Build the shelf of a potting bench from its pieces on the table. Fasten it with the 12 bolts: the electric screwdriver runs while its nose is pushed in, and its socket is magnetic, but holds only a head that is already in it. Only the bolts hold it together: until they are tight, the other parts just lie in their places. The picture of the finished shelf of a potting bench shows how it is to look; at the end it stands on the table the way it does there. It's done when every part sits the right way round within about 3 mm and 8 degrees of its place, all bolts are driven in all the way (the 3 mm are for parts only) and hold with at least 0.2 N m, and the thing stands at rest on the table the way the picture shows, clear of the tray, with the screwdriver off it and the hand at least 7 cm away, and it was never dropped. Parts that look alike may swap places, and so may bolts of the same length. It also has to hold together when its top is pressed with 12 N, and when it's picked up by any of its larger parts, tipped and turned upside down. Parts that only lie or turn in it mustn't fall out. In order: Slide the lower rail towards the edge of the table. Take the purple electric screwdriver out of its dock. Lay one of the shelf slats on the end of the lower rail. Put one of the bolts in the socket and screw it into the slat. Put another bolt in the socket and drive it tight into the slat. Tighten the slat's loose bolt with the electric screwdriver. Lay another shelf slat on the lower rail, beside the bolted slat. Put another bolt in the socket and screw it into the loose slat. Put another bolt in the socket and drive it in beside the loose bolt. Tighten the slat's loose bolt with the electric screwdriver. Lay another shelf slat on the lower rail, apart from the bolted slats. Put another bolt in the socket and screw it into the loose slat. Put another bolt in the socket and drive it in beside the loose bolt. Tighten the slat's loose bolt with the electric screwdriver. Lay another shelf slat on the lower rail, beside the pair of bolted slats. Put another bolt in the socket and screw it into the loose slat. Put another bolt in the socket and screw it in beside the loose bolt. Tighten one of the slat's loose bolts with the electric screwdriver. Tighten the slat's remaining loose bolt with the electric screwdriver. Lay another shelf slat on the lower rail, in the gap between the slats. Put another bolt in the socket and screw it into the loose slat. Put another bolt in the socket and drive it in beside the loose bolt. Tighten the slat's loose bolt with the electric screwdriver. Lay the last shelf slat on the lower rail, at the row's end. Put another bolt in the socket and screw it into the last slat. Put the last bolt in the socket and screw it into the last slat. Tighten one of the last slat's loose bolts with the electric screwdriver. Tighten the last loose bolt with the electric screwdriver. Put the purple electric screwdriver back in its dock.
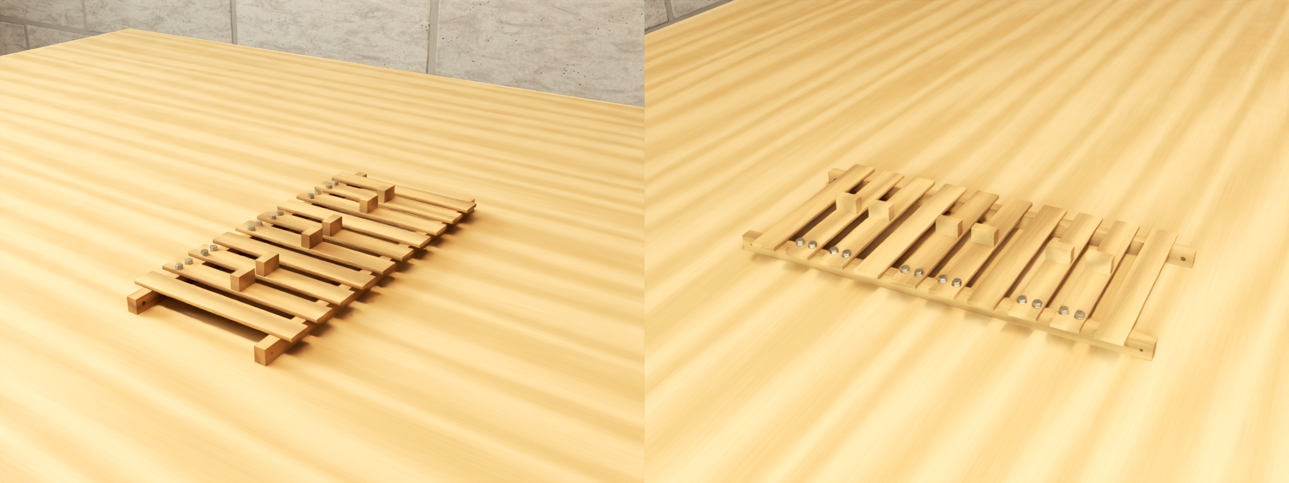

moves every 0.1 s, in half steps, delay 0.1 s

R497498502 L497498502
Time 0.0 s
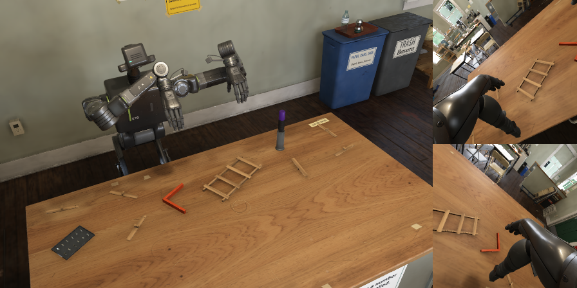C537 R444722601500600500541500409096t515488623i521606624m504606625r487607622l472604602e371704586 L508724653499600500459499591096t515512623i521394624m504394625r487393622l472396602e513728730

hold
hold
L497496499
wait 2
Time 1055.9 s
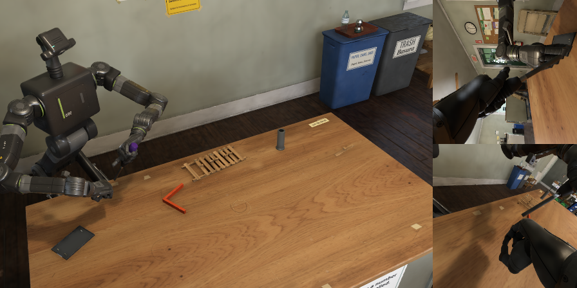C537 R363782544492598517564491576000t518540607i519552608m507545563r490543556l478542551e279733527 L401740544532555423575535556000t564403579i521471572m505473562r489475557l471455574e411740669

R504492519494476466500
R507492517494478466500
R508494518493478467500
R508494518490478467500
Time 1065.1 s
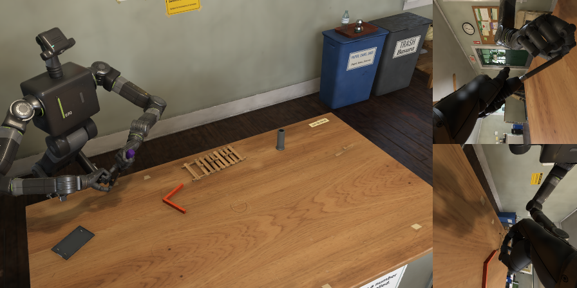C537 R372777557575565509495492600000t518540607i519552608m507545563r490543556l478542551e263743532 L397748544532556423575534556000t564404579i521471572m505473562r489475557l471455574e408745669

L499496505
L498496504
L497496502
L497494502
hold
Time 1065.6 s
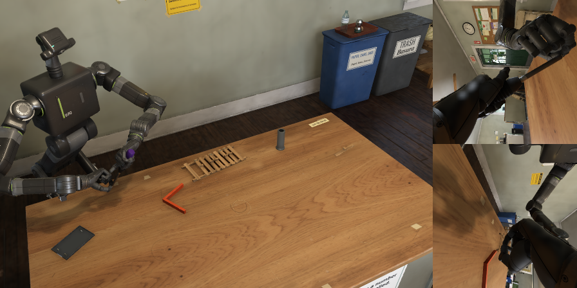C537 R372777557575565509495492600000t518540607i519552608m507545563r490543556l478542551e263743532 L397748544532556423575534556000t564404579i521471572m505473562r489475557l471455574e408745669

L498494504
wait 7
L499500503
R499498503501498502500 L501502502498504501500
R499498503504492500500t500513495 L498500501497508502500e504492502
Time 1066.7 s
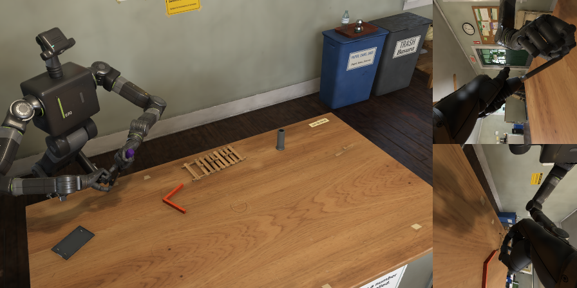C537 R372777557575565509495492600000t518540607i519552608m507545563r490543556l478542551e263743532 L397748544532555423575534556000t564404579i521471572m505473562r489475557l471455574e408745669

R499496503509486499500 L497496499492514502500
R500496500512480497500i505481480 L495496499488520503500
R500498500515476498500 L492496498485524502500
R500496500515472498500 L491494496483526503500
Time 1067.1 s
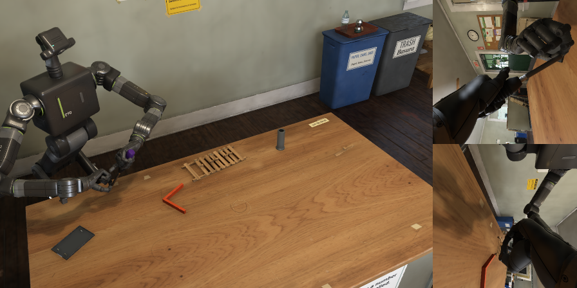C537 R372777557574564519487487598000t518540607i519552608m507545563r490543556l478542551e266745533 L396748543524552418579538547000t564404579i521471572m505473562r489475557l471455574e408745669

R501494502515472498500 L489492497482526501500
R501494502515474498500 L488492500482526501500
R502496503513480499500e538504501 L490492503487520501500
hold
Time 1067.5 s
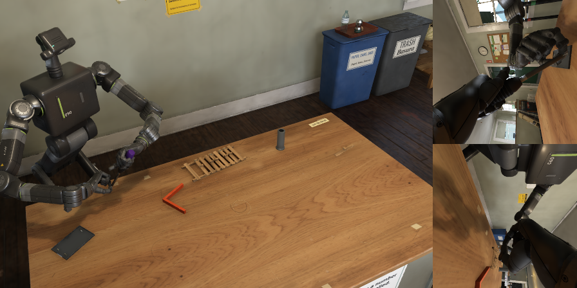C537 R372777557570560539469477592000t518540607i519552608m507545563r490543556l478542551e274748534 L394747542508542410586543528000t564404579i521471572m505473562r489475557l471455574e402751666

hold
Rt500512495
hold
hold
hold
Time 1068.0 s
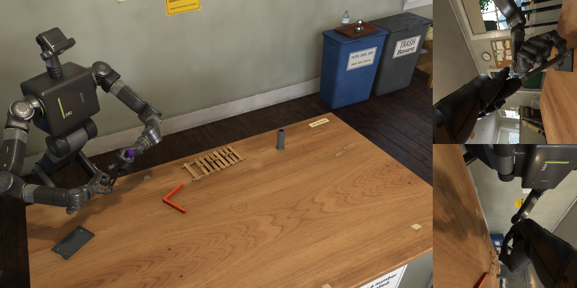C537 R372777558568559544465474590000t518540607i519552608m507545563r490543556l478542551e277748534 L393746542504540408587544523000t564404579i521471572m505473562r489475557l471455574e401752664

R501496502502498499500 L498498501498502501500
R501496502504492500500 L498498501496506500500
R501496502509486499500 L498496501491512501500
R503498501511478498500 L496496500487520501500
R503498501515474498500 L493494500485524502500
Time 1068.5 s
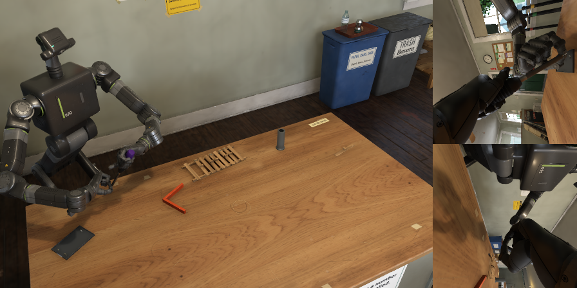C537 R372776558566557549461471587000t518540607i519552608m507545563r490543556l478542551e279748534 L393746542499537407588545517000t564404579i521471572m505473562r489475557l471455574e400753663

R501498502515472498500 L491492501483526503500
R500498500515474498500 L490490503482526501500
R498500501513476499500 L490490503484524500500
R499500503512480500500 L490490503487518501500
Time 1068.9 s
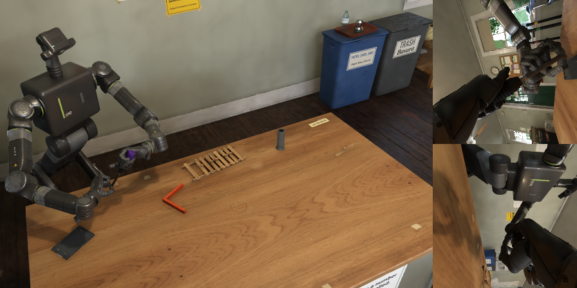C537 R372776558557550565446464576000t518540607i519552608m507545563r490543556l478542551e291749537 L390745542483526405588547497000t564403579i521471572m505473562r489475557l471455574e396752656

Ri505482481 L495494503494510501500
hold
R499498505500500500500
Ri505481480
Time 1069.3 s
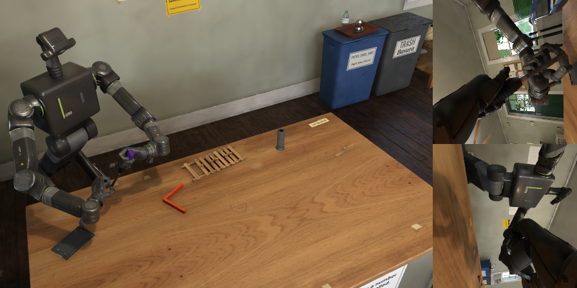C537 R372776558551546573439460568000t518540607i519552608m507545563r490543556l478542551e297749538 L389744542474521406587547486000t564404579i521471572m505473562r489475557l471455574e395750652

R499498503t500512495
hold
hold
L499498503
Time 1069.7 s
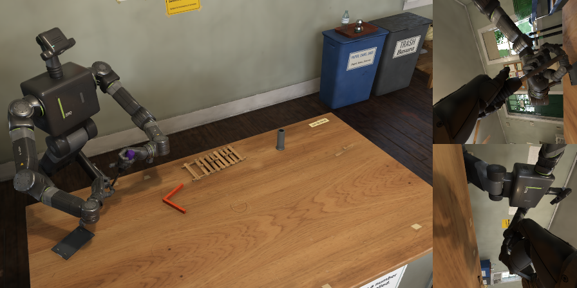C537 R372776558551546573439460568000t518540607i519552608m507545563r490543556l478542551e297749538 L389744542474521406587547487000t564404579i521471572m505473562r489475557l471455574e395750652

L498498504
Ri505482483
Rt500506498i502490492
Rt500499500i501500500
Ri500501500
Rt500498500i500502500
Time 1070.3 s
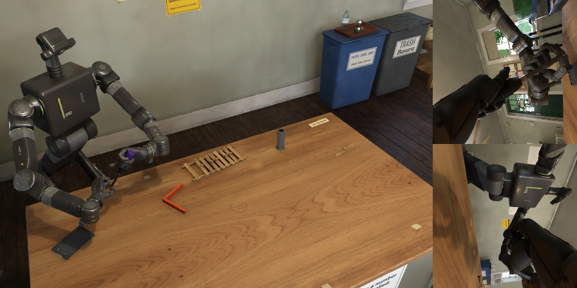C537 R372777558551546573439460568000t518540607i520552609m507545563r490543556l478542551e297749539 L389744542474521406587547487000t564404579i521471572m505473562r489475557l471455574e395750652

Rt500497500i499503500
Rt500496501i499504500
Rt500494500i499507500m500499505r500499502l500499501
Rm500498507r500498506l501498505
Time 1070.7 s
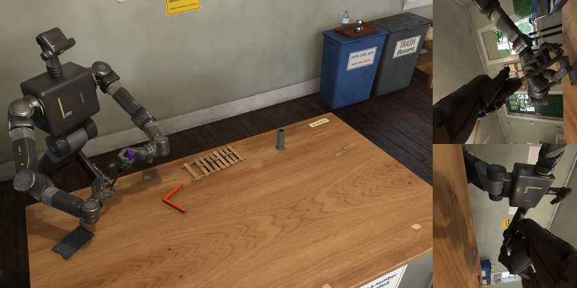C537 R372776558551546573439460568000t518537607i519555608m507545563r490543556l478542551e297749539 L389744542474521406587547487000t564404579i521471572m505473562r489475557l471455574e395750652

Rt499498499m500499508r500498504l501498504
Rm499500506r500498507l501499506
Ri500500499m499500504
Rm500500503r500499505l500499504
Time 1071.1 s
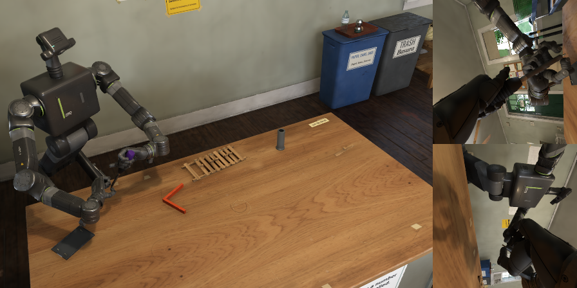C537 R372776558551546573439460568004t518533607i518561608m507543571r490541561l478540555e297749539 L389744542474521406587547487000t564404579i521471572m505473562r489475557l471455574e395751652

Rm500500502r500500502l500500502
hold
hold
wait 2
B503503506
